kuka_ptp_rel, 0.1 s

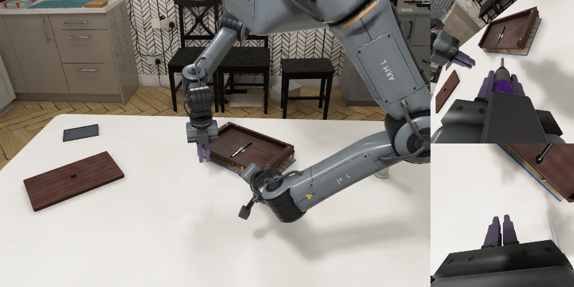R joints -19 36 -39 113 -42 -70 9, 159 -167 126, 0 0 -100, -99 15 0, 10. L joints -37 18 -18 97 -58 -13 -80, 56 5 150, -7 -86 -51, -62 44 -65, 35. Torso joints 658. Base. Camera 326 809 812, -17 -82 -54, -97 24 -5

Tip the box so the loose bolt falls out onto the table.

R: PTP_REL {A1 1.12, A2 -0.55, A3 0.08, A4 -0.47, A5 -2.60, A6 -0.12, A7 -0.23}
R: GRIP(13.0)
L: PTP_REL {A1 2.07, A2 -0.22, A3 -1.65, A4 -3.06, A5 -1.53, A6 2.21, A7 -2.78}
L: GRIP(25.0)
